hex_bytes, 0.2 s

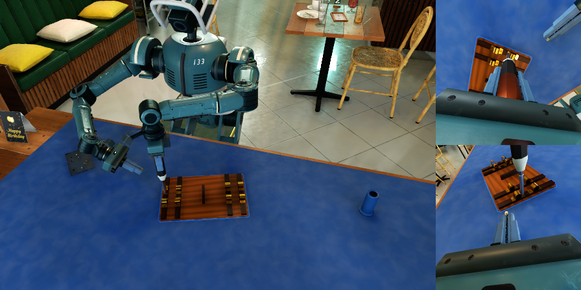R -321 838 859, 85 48 -20, -23 0 -97, 2. L -218 739 787, 0 100 0, -18 0 98, 30. Base. Camera 1663, -2 64 76, 100 3 0

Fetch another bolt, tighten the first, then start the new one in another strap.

800800800800800800FFB800801812800800800FFF800800800
